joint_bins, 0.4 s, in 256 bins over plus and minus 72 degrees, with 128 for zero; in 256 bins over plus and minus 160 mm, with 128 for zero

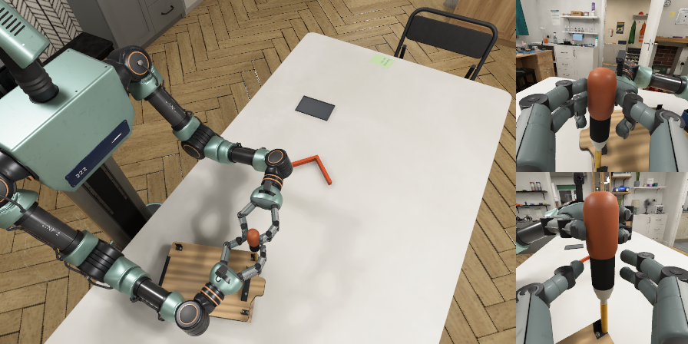R joints 30 -3 69 86 -81 7, 604 19 209, 13 99 -1, 99 -13 1, 43, tips 0 -31 146, 12 30 147, -12 29 147. L joints 27 3 81 89 -79 19, 604 32 254, 21 -98 -2, -98 -21 0, 27, tips 0 22 144, 12 -23 146, -12 -23 146. Torso joints 671. Base. Camera 833 -250 1088, -32 46 -83, 86 51 -5

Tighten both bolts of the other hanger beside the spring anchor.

128 128 129 128 128 129 90 128 128 128 128 128 128 128 128 128 128 128 129 128 128 129 25 128 128 128 128 128 128 128 128 128 128 128 128 128
